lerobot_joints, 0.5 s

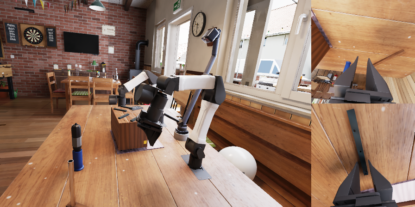R joints 5 14 111 55 90 -82, 375 -317 22, -1 0 -100, -100 5 1, 28. L joints -9 -14 107 68 85 -13, 301 334 165, 34 -3 -94, 8 100 0, 27. Camera 474 923 483, -28 -93 -24, -96 27 7
{"right_j1.pos": 4.9, "right_j2.pos": 14.4, "right_j3.pos": 111.3, "right_j4.pos": 54.6, "right_j5.pos": 90.0, "right_j6.pos": -82.4, "right_grip.pos": 37, "left_j1.pos": -9.2, "left_j2.pos": -14.4, "left_j3.pos": 106.9, "left_j4.pos": 67.9, "left_j5.pos": 85.0, "left_j6.pos": -13.0, "left_grip.pos": 35}

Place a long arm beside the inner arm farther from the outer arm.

{"right_j1.pos": 4.6, "right_j2.pos": 15.4, "right_j3.pos": 112.5, "right_j4.pos": 52.5, "right_j5.pos": 90.0, "right_j6.pos": -82.4, "right_grip.pos": 37, "left_j1.pos": -9.2, "left_j2.pos": -14.4, "left_j3.pos": 106.9, "left_j4.pos": 67.9, "left_j5.pos": 85.0, "left_j6.pos": -13.0, "left_grip.pos": 35}
